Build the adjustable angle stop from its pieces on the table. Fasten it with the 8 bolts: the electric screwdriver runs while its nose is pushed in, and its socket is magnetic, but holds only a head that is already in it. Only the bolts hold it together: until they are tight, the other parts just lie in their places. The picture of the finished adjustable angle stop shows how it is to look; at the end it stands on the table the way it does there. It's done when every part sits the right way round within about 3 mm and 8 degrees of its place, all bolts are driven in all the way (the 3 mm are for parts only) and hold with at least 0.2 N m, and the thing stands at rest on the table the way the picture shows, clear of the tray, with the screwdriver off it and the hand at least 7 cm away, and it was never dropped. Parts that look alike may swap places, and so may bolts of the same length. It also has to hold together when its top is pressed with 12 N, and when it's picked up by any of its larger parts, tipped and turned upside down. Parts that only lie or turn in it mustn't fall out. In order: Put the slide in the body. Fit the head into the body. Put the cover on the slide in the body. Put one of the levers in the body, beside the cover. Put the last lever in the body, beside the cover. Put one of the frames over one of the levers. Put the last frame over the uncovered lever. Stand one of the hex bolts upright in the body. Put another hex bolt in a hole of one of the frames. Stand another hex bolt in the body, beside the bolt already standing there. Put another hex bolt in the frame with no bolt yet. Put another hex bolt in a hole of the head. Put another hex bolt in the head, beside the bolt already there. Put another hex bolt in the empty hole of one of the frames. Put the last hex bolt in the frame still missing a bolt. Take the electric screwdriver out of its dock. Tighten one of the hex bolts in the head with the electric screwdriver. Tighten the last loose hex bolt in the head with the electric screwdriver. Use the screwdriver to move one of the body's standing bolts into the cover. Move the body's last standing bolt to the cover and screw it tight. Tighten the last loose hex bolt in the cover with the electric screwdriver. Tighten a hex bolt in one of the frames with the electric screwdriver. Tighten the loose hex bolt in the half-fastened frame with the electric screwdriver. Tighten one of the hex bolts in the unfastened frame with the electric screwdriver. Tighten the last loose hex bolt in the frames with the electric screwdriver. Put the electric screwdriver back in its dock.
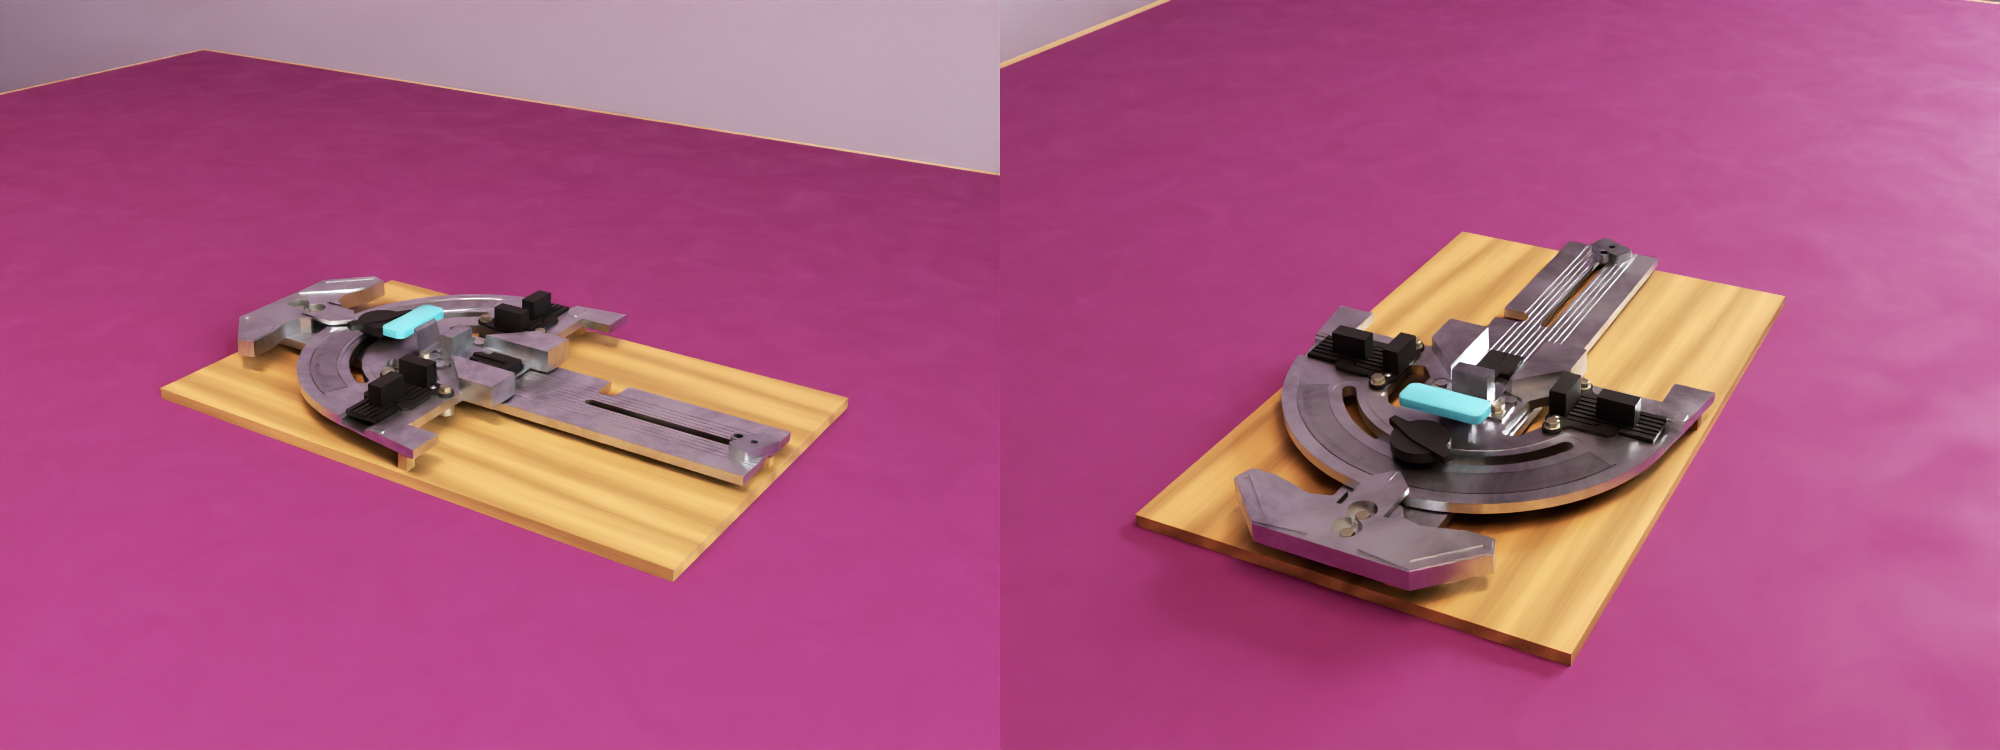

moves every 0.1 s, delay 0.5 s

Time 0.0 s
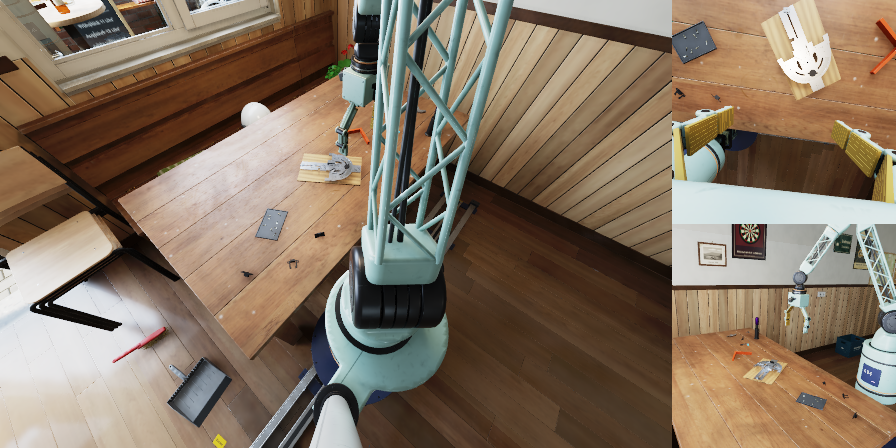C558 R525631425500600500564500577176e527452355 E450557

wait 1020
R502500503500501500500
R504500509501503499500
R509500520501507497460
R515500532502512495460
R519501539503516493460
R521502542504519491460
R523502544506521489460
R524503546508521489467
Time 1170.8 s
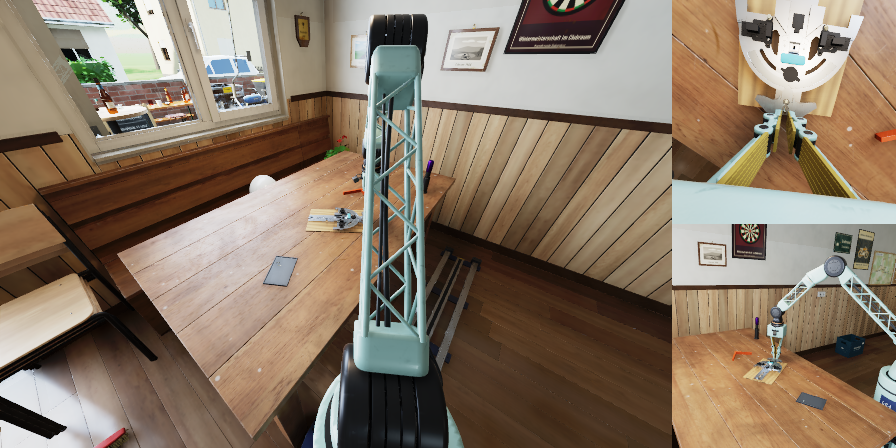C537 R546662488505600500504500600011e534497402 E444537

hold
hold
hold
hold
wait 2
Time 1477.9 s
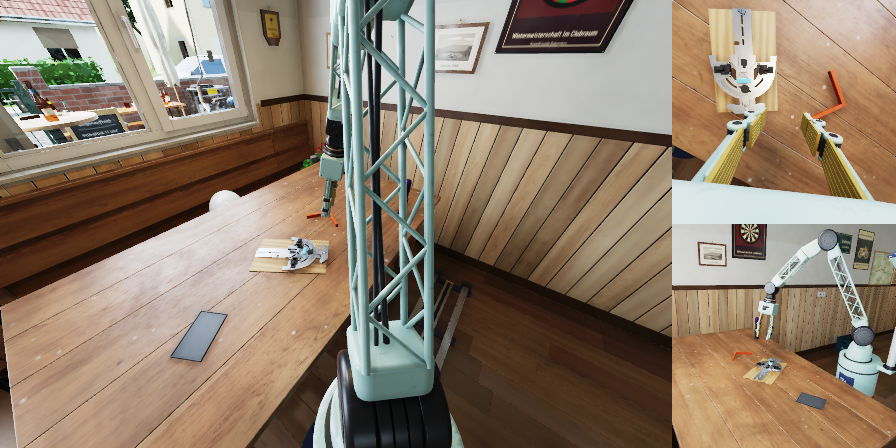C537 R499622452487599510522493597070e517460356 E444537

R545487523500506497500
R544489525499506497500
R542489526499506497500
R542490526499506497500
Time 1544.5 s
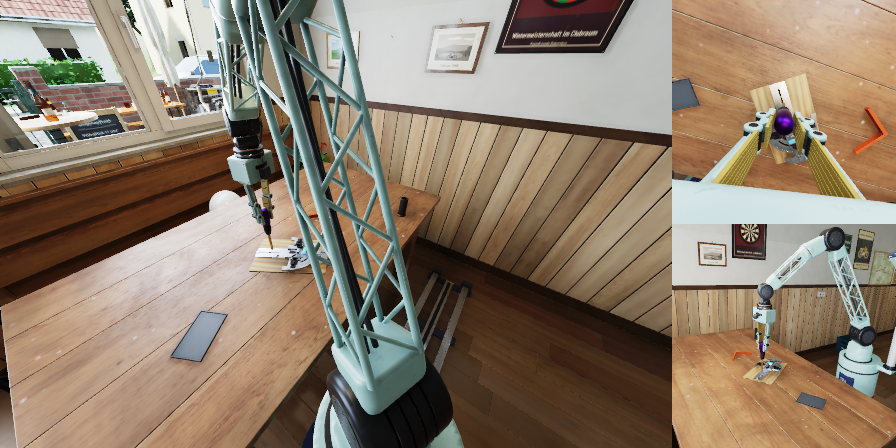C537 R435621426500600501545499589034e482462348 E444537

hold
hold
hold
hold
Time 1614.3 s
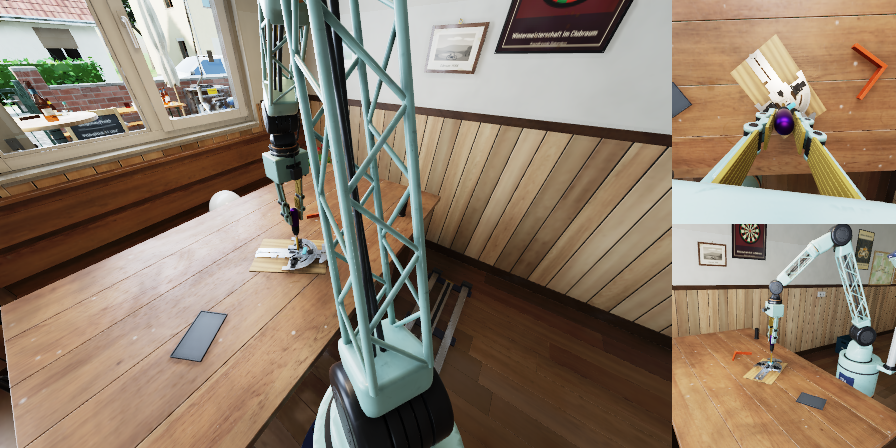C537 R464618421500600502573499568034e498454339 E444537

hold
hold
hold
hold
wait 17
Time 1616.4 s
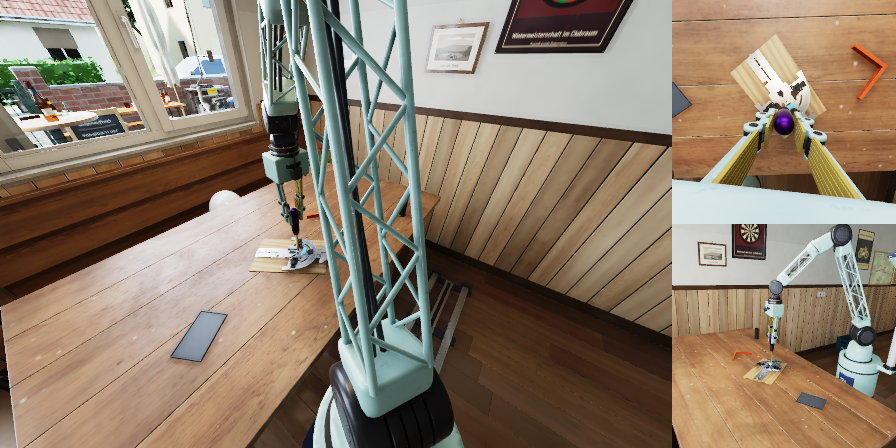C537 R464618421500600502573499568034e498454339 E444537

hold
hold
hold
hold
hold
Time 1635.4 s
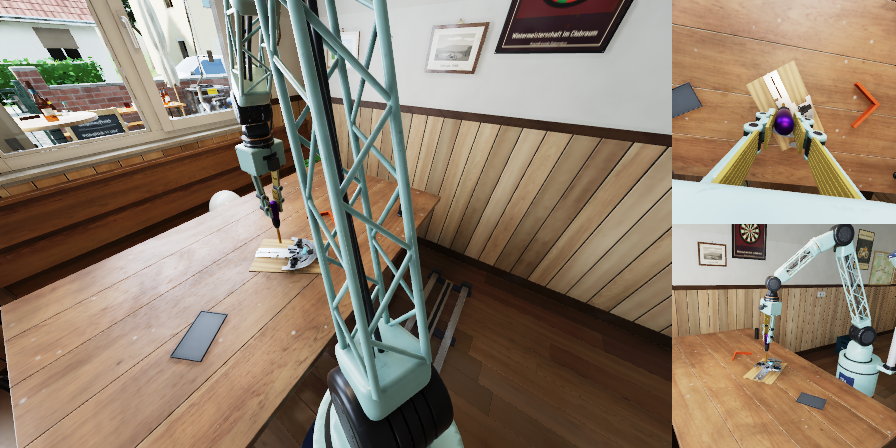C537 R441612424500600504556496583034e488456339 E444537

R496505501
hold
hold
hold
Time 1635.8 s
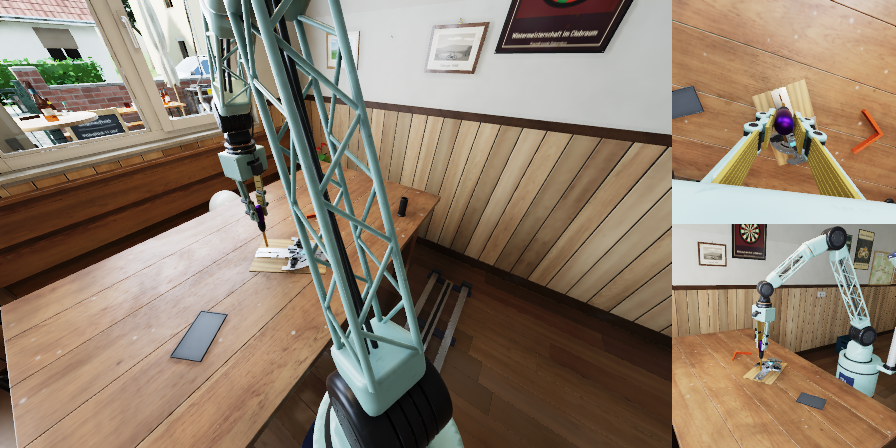C537 R428620426500600502546498589034e479462347 E444537

hold
hold
hold
hold
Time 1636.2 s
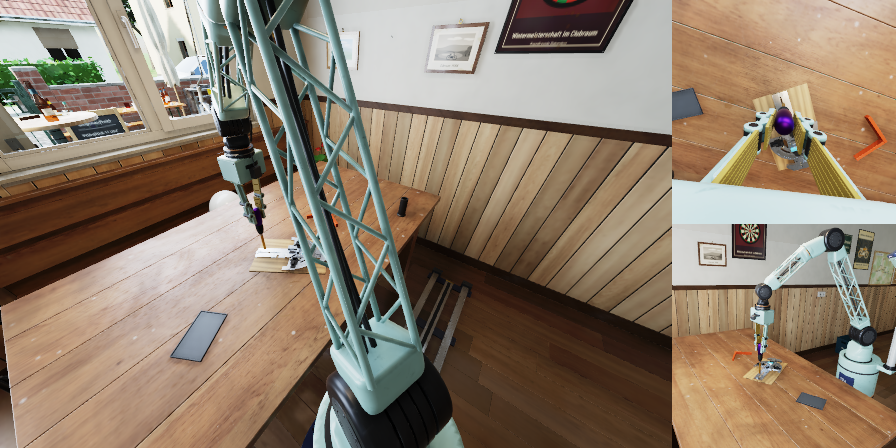C537 R427621427499600502546499589034e478463348 E444537

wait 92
R501500499
R504503498
R505505497
R504506497
R503505498
R501503499
hold
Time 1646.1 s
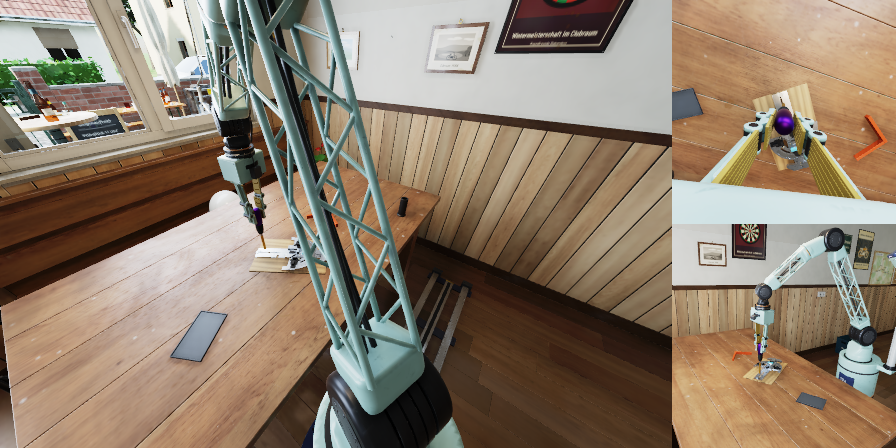C537 R427621426499600502546499589034e478463348 E444537

hold
hold
hold
hold
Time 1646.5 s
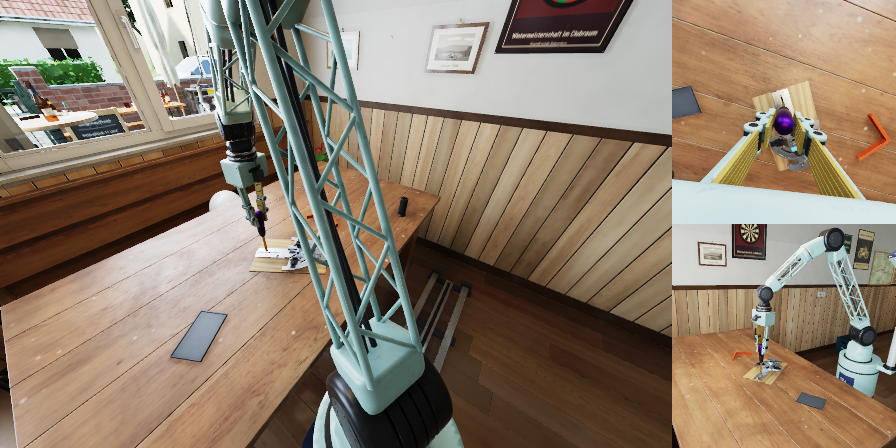C537 R429624425499600502546499589034e478463349 E444537

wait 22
R501499500
hold
hold
hold
hold
hold
hold
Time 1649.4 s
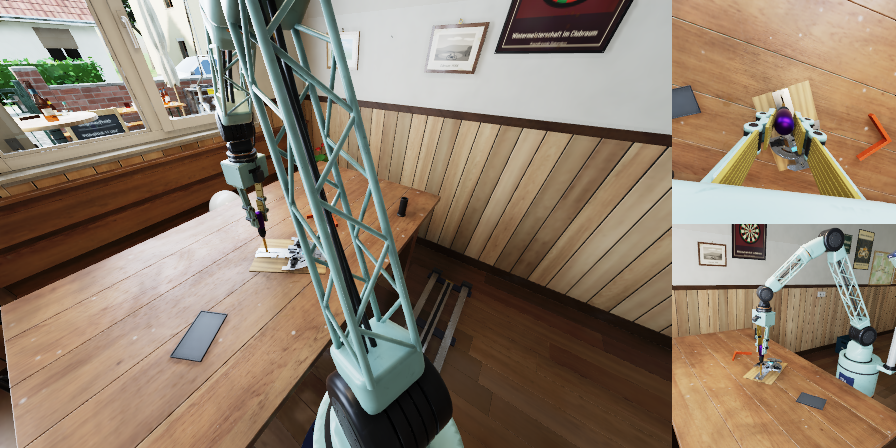C537 R429624425499600502546499589034e479463349 E444537

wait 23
R500500500
R500501500
R500503500
R500504500
R500505500
R500507500
R500506500
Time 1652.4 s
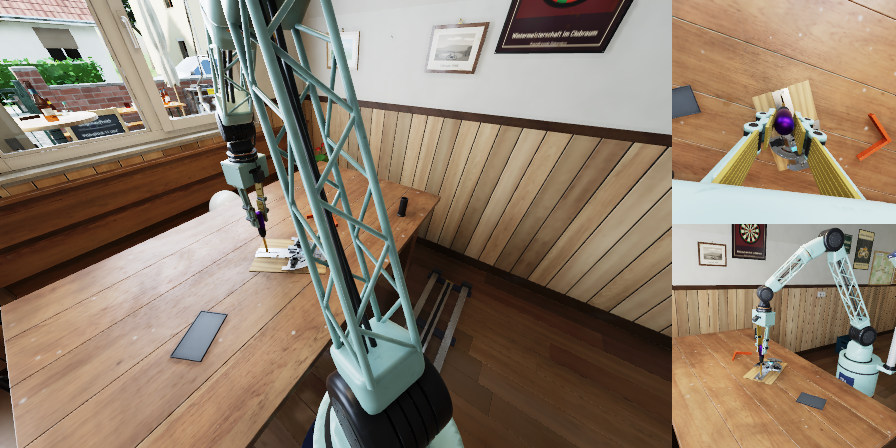C537 R429625425499600501546499589034e478464349 E444537

R501505499
hold
hold
hold
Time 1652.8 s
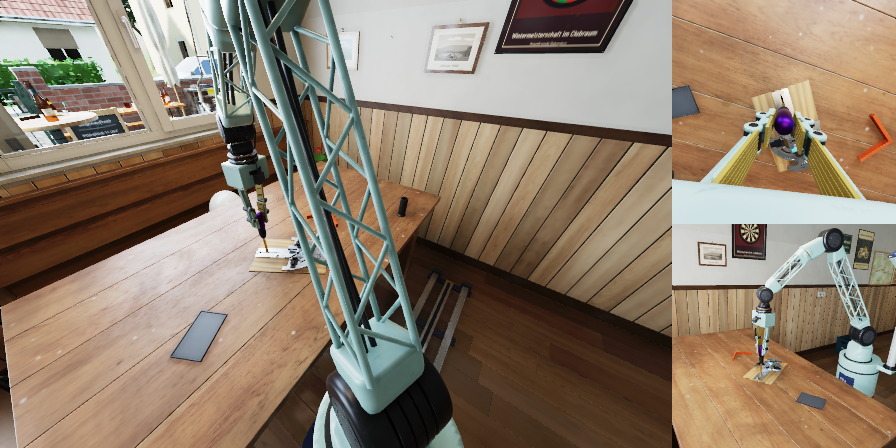C537 R429626426499600502546499589034e478464350 E444537

hold
hold
hold
hold
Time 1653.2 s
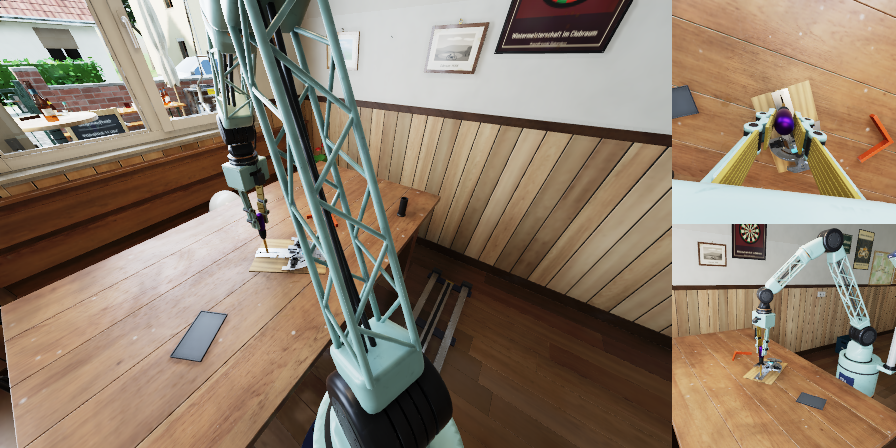C537 R429626426499600502546499589034e478464350 E444537

hold
R500502500
R500500500
R500498499
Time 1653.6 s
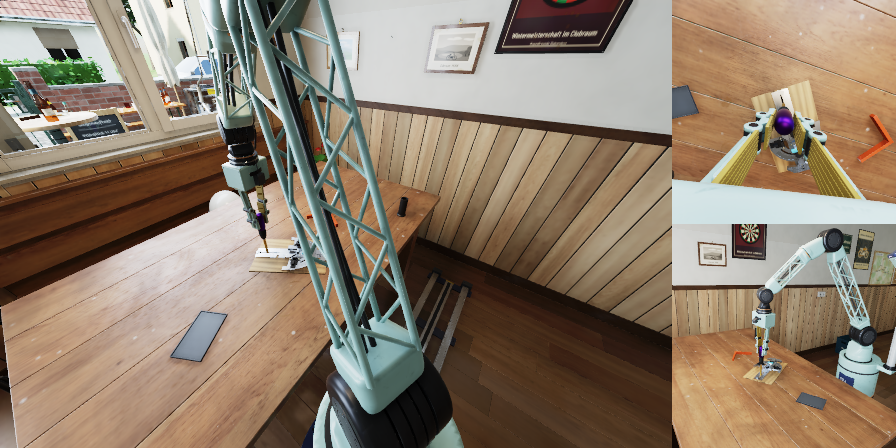C537 R429626426499600502546499589034e478464350 E444537

R500498499
R500497500
R500494500
R500493500
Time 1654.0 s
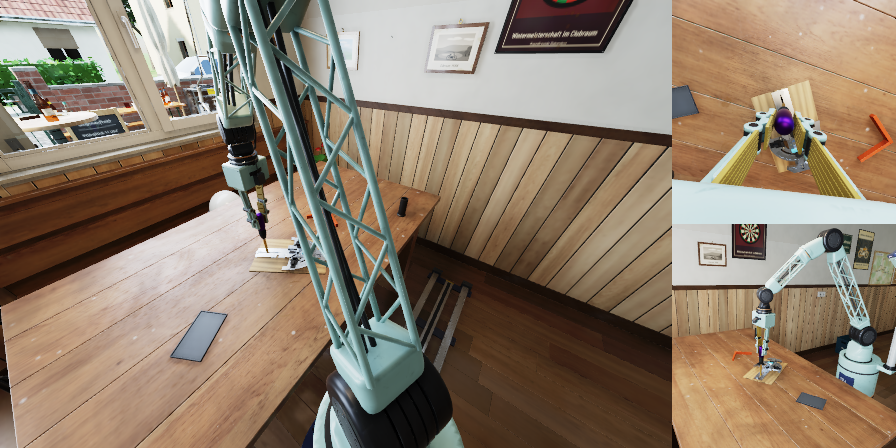C537 R429626426499600502546499589034e478464350 E444537

R500493500
R499493501
R498493501
R496495502
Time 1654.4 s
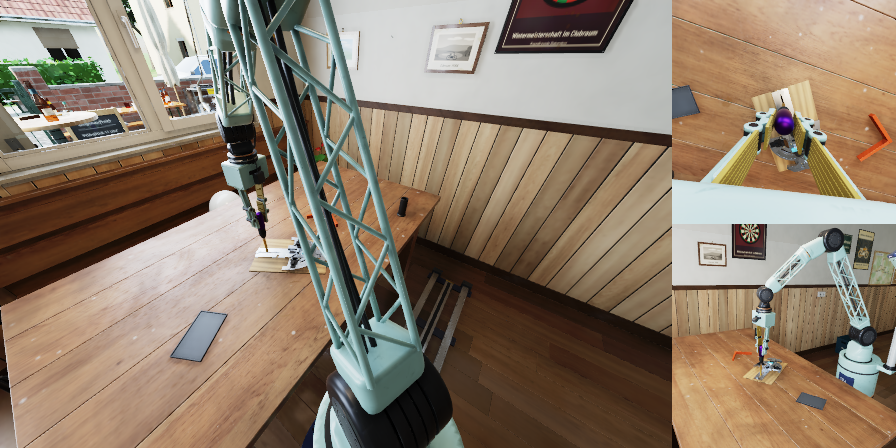C537 R429624425499600502546499589034e478463349 E444537

R494497503
R494498503
R497499501
hold
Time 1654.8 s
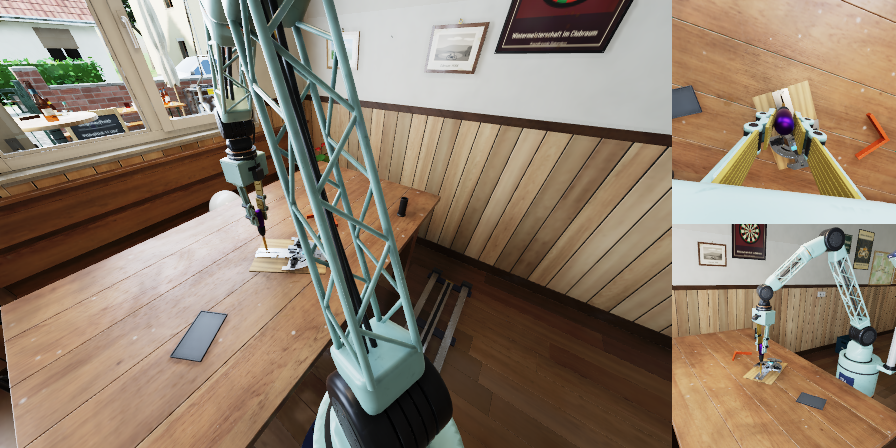C537 R428621426499600502546499589034e479463348 E444537

hold
hold
hold
hold
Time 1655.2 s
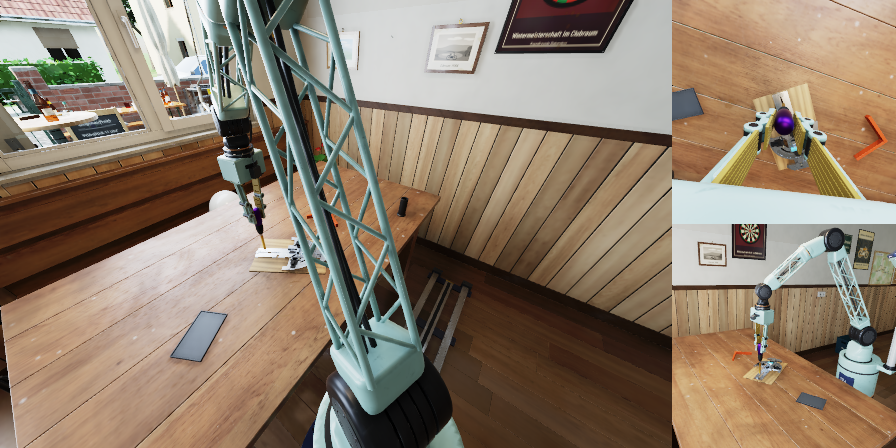C537 R427621427500600501546499589034e478463348 E444537

hold
hold
hold
hold
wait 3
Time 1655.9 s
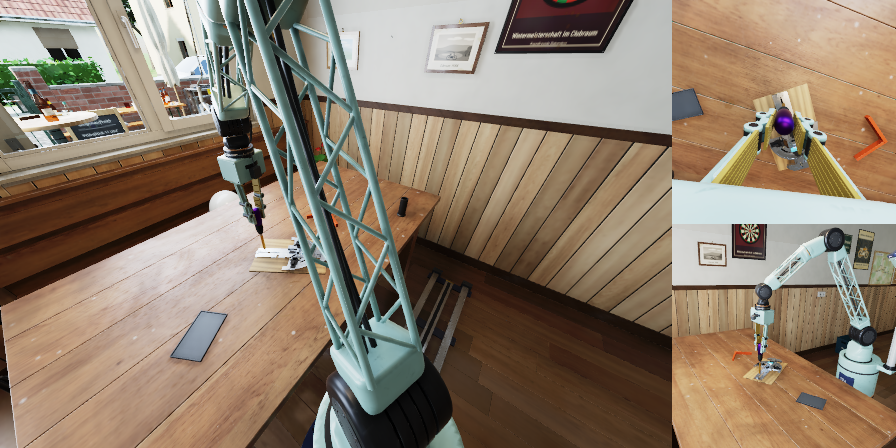C537 R427621427499600501546499589034e478463348 E444537

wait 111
R499498501500499500500
R496495501499496499500
R492494503497492496500
R486495506495487494500
R480498510493482492500
R476502512491478490500
R476507512490478489500
R480513510490482490500
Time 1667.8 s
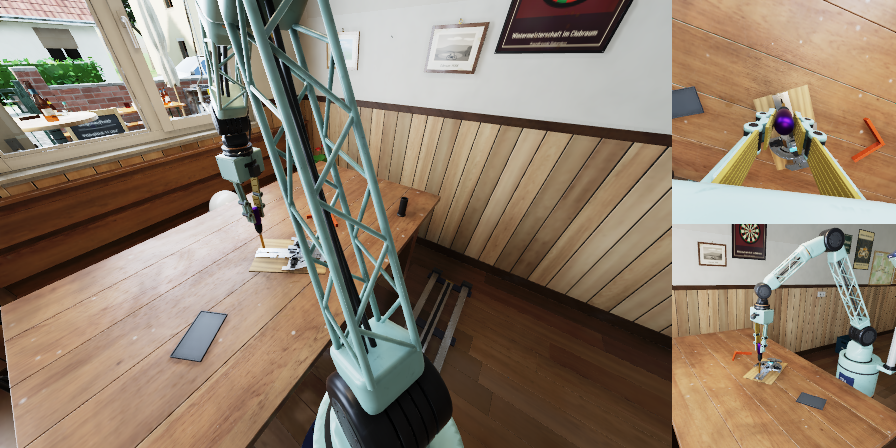C537 R425619427502600500540500592034e476464349 E444537

R486515508492486493500
R492513505495491496500
R497508502498496498500
R499503500
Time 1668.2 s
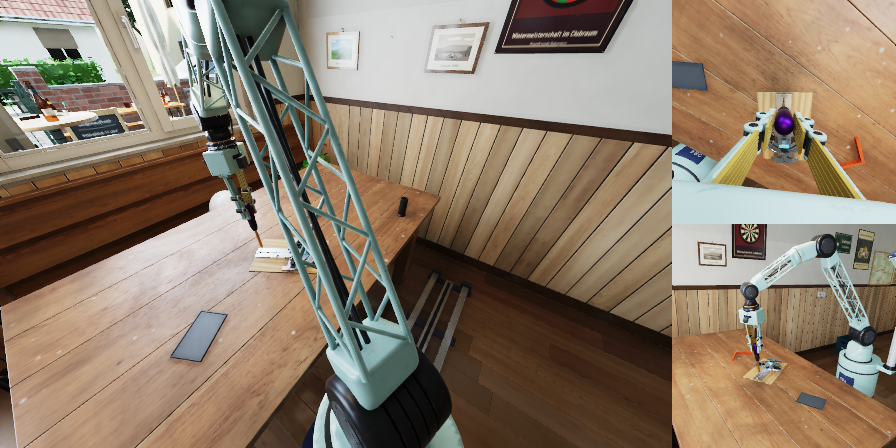C537 R415620432521597487508511599034e462477361 E444537

R500500499500499500500
hold
hold
hold
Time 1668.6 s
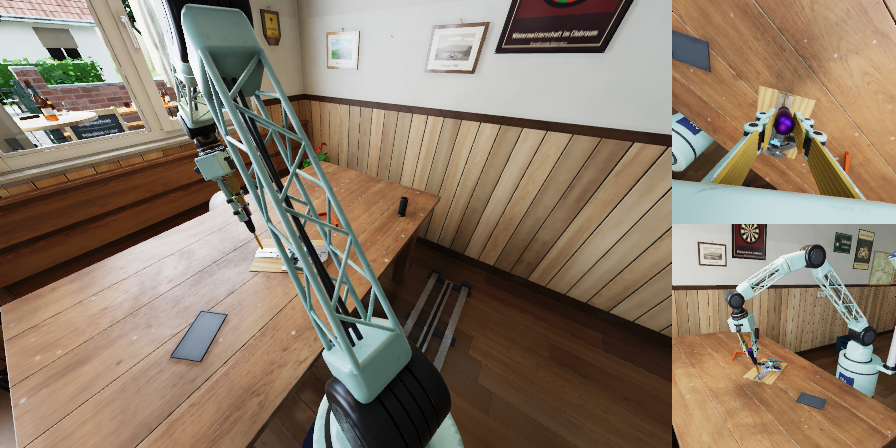C537 R412625434529594483498518598034e452488368 E444537

hold
hold
hold
hold
hold
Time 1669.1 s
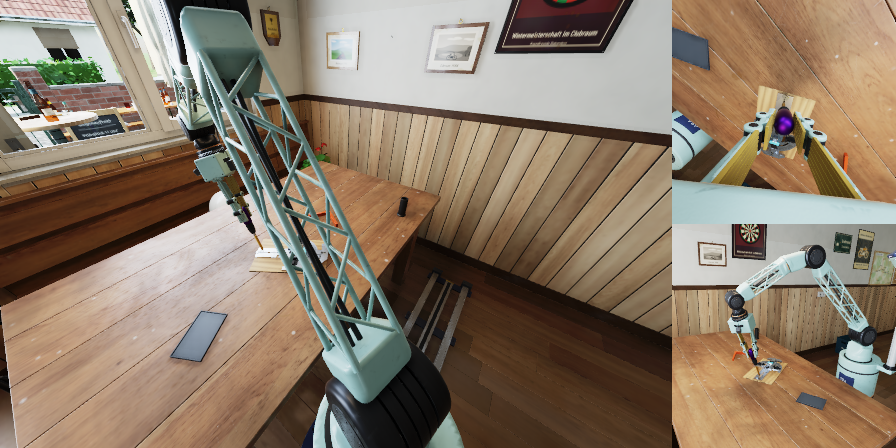C537 R412625434529594483497518598034e452487368 E444537

hold
hold
hold
hold
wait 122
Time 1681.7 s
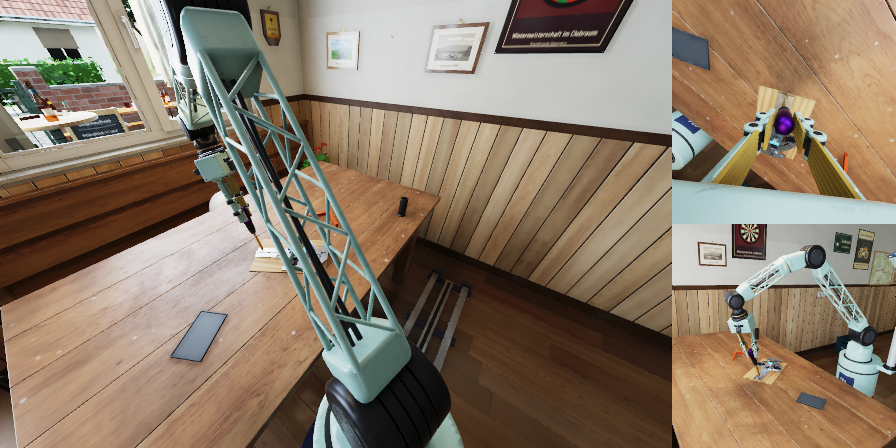C537 R412625434529594483497518598034e452487368 E444537

hold
hold
hold
hold
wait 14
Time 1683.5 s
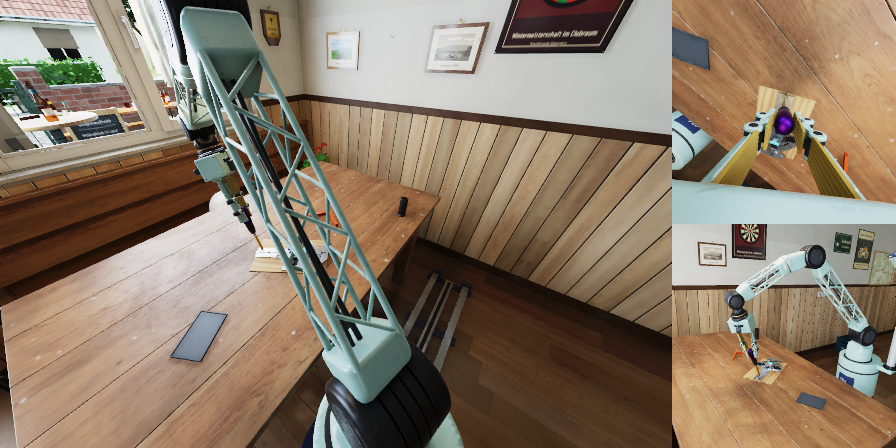C537 R412625434529594483497518598034e452487368 E444537

hold
hold
hold
hold
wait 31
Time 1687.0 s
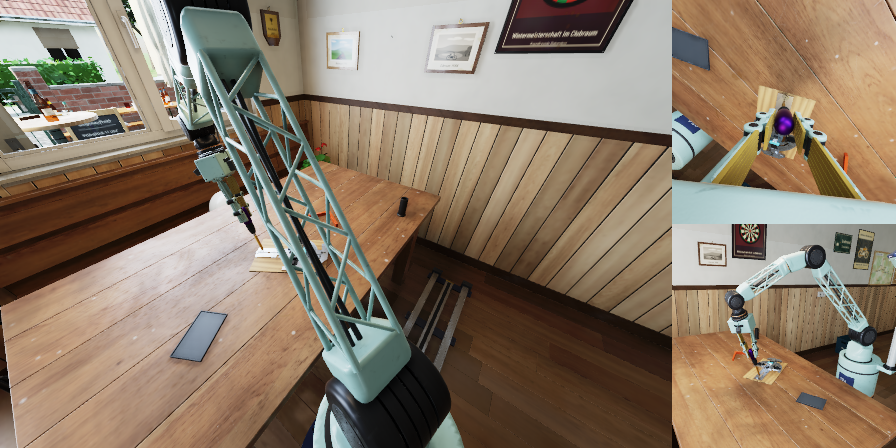C537 R412625434529594483497518598034e452487368 E444537

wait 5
R500498501
R499492501
R501485500501502501500
R510477500504506503500
R521473499507510505500
R533476496508515507500
R542482495508519506500
R547487496506520505500
R548490497506520505500
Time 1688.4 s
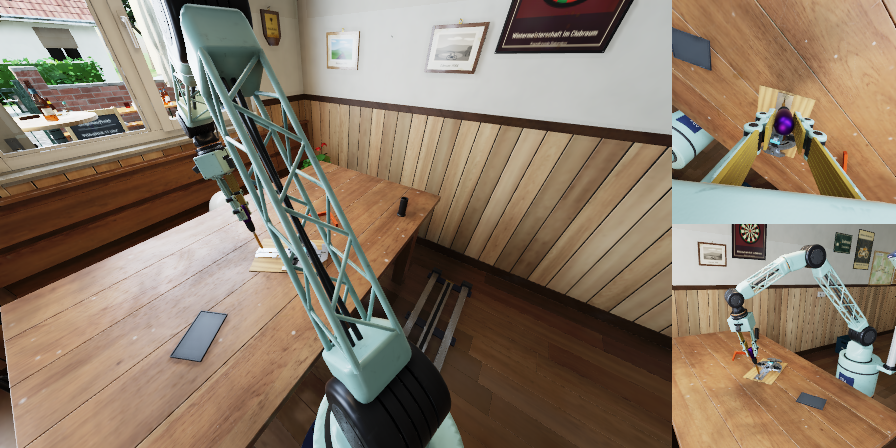C537 R413620434527595485501515599034e456483365 E444537

R548495498506521504500
R547499497505522504500
R545503497505522503500
R542504496504520502500
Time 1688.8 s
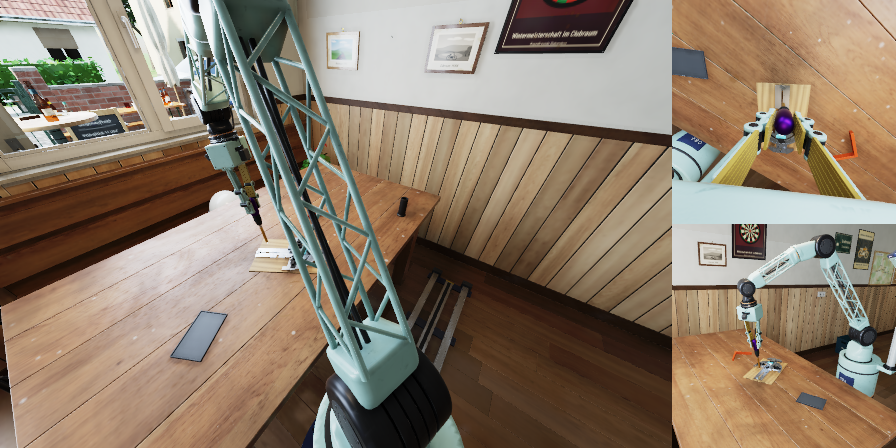C537 R430612433513599492526504596034e474468355 E444537

R534507496503516501500
R526510497502513500500
R516510498500509499500
R510507498499505499500
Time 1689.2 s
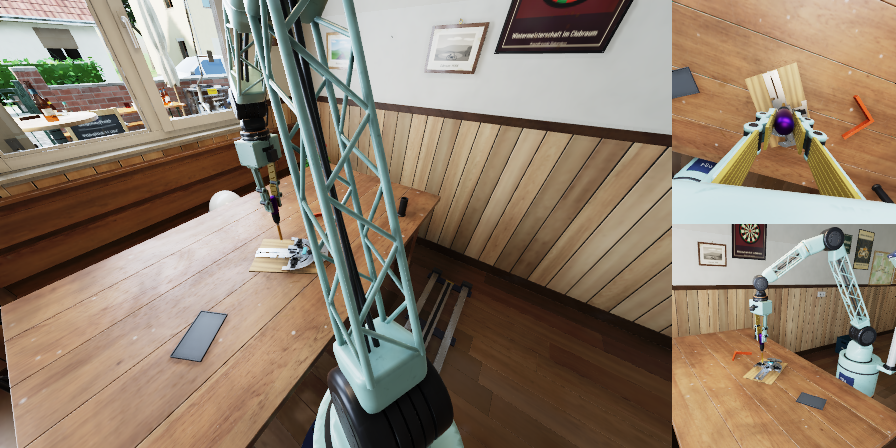C537 R448612432503600498553500585034e491459347 E444537

R504504499
hold
hold
hold
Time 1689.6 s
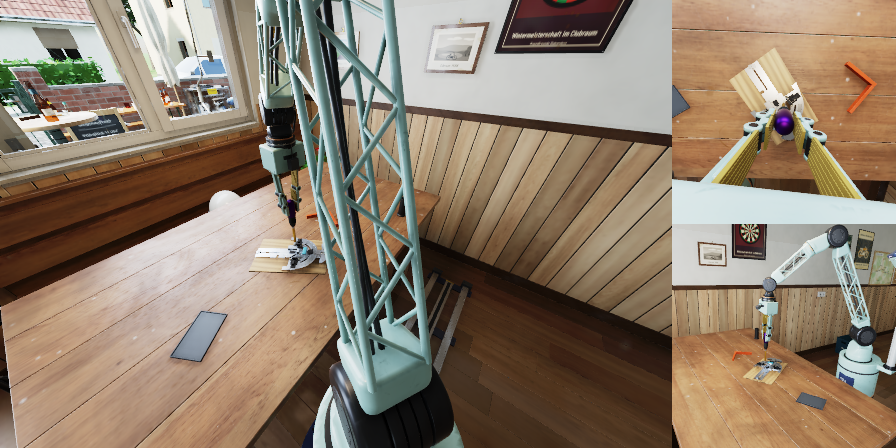C537 R462616430499600502571499570034e497457344 E444537

hold
hold
hold
hold
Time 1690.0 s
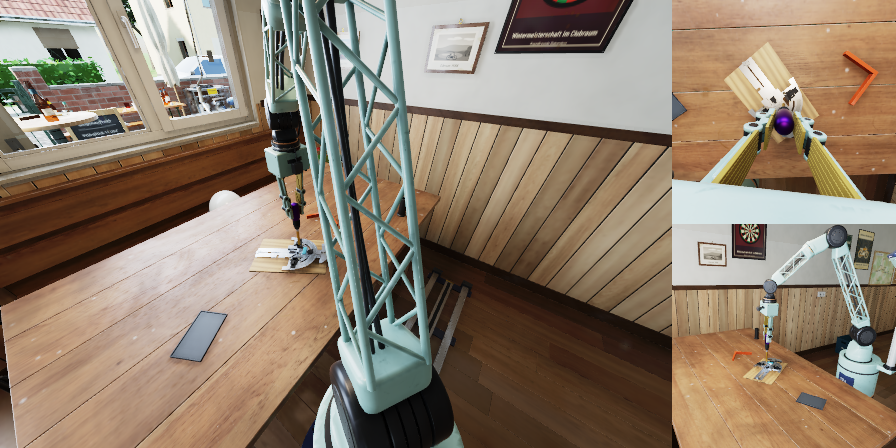C537 R464617430500600501573499568034e497457345 E444537

hold
hold
hold
hold
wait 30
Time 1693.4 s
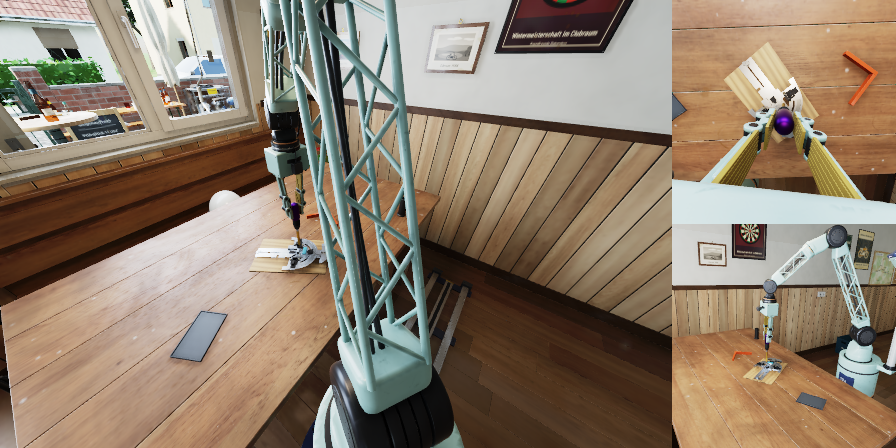C537 R464617430500600501573499568034e497457345 E444537

hold
hold
hold
hold
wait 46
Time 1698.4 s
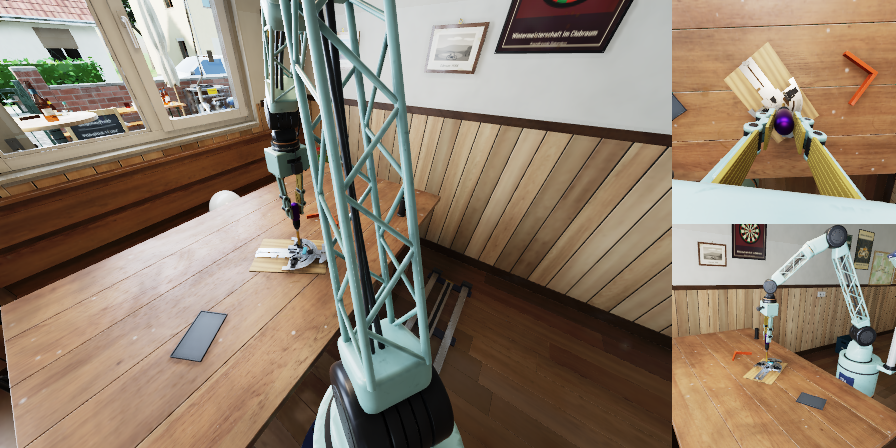C537 R464617430500600501573499568034e497457345 E444537

hold
R502500498
R505502495
R505505495
R502508498
R500507500
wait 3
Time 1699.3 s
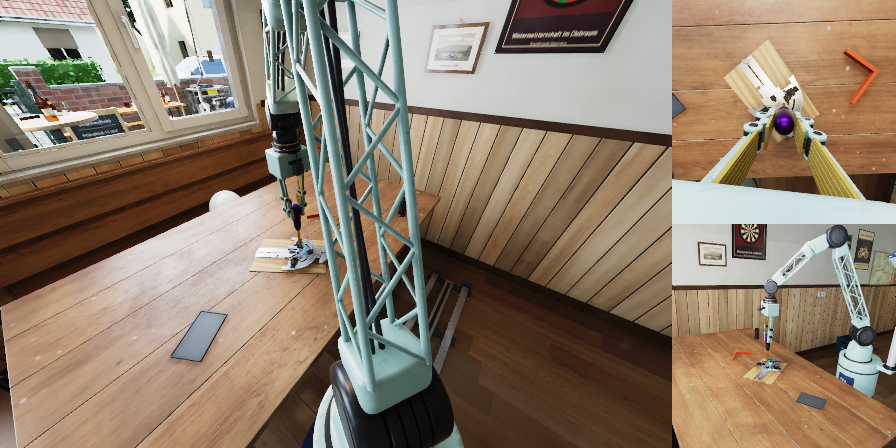C537 R465619429500600501573499568034e498457345 E444537

hold
hold
hold
hold
hold
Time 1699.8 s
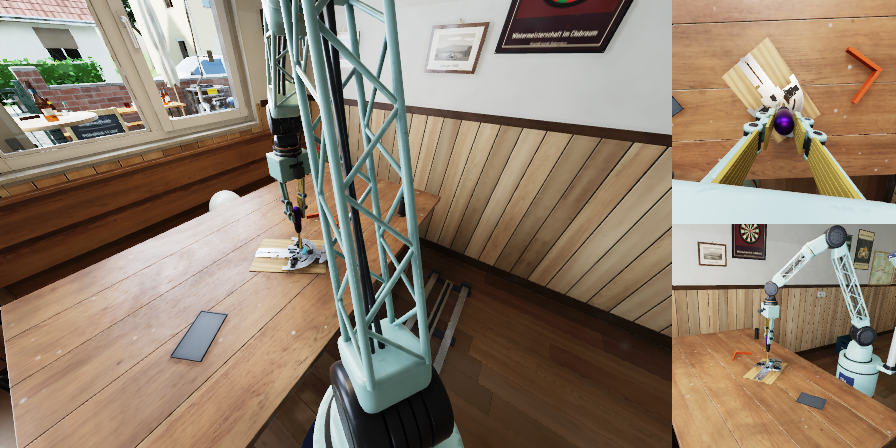C537 R465621429500600501573499568034e497457346 E444537

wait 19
R500500500
R500501500
R500502500
R500502500
R500502500
R500502500
hold
R500501499
hold
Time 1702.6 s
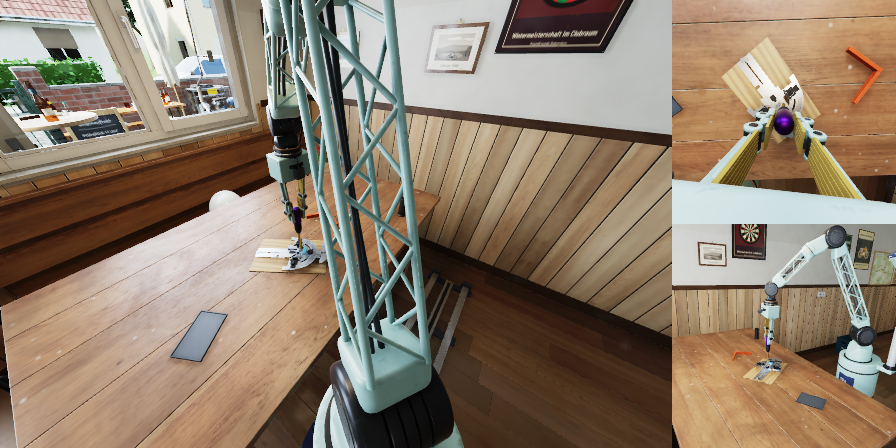C537 R465622429500600501573499568034e497458347 E444537

hold
hold
hold
hold
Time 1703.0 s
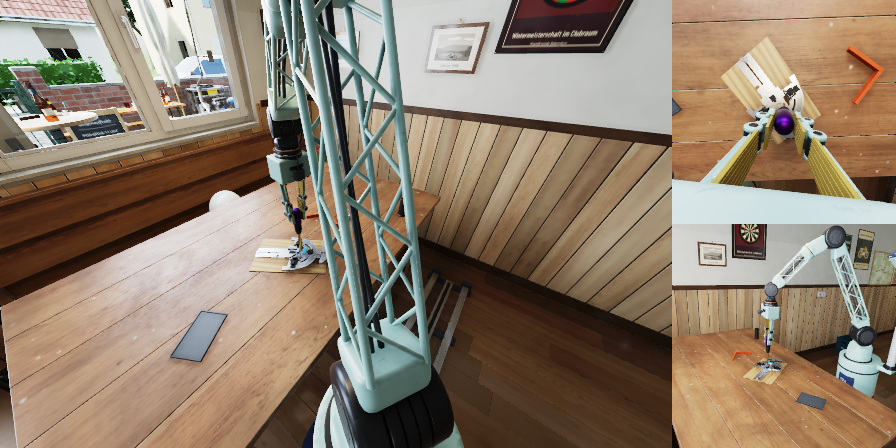C537 R465623429500600501573499568034e497458347 E444537

hold
hold
hold
hold
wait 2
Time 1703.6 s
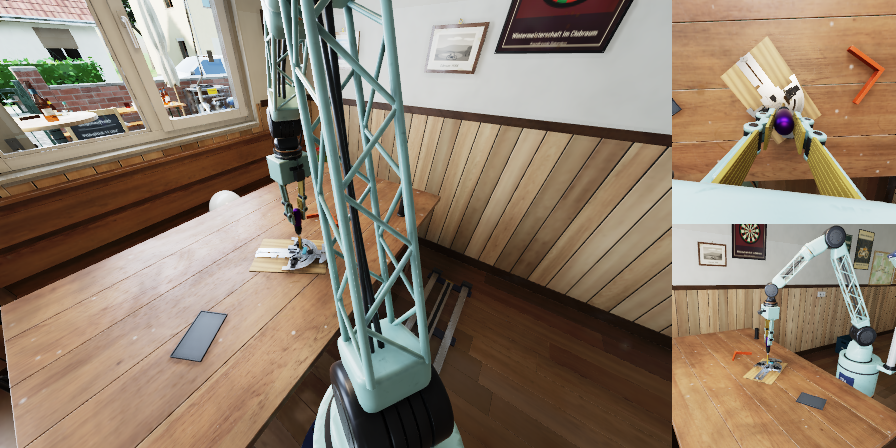C537 R465623428500600501573499568034e497458347 E444537

R500501500
R500503500
R500504500
R500505500
R500505500
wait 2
R500504500
R500504500
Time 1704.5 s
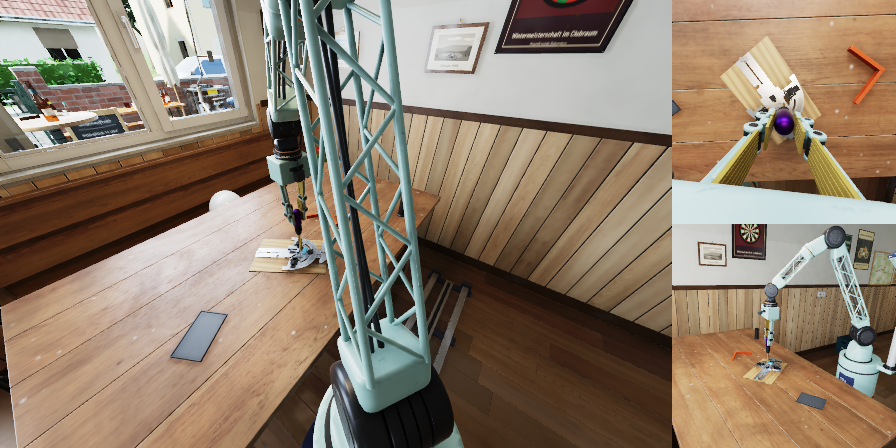C537 R465624429500600501573499568034e496458348 E444537

hold
hold
hold
R500504500
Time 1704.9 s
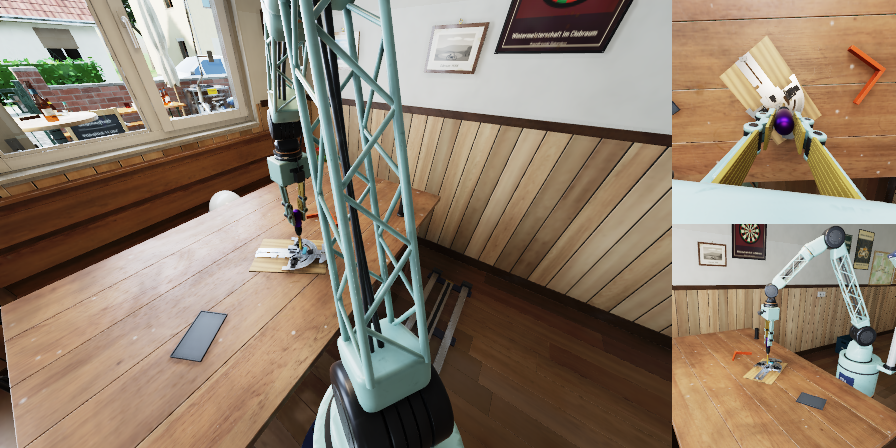C537 R465624429500600501573499568034e496459348 E444537

hold
hold
hold
hold
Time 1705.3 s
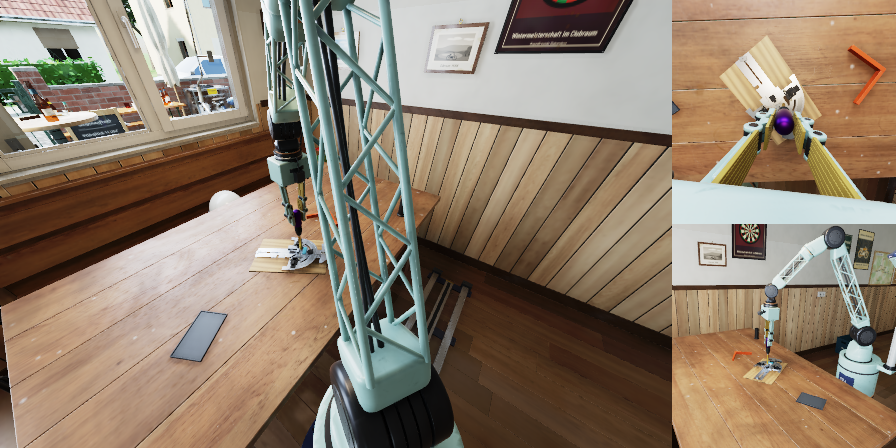C537 R465624429500600501573499568034e496459348 E444537

hold
R500504500
hold
hold
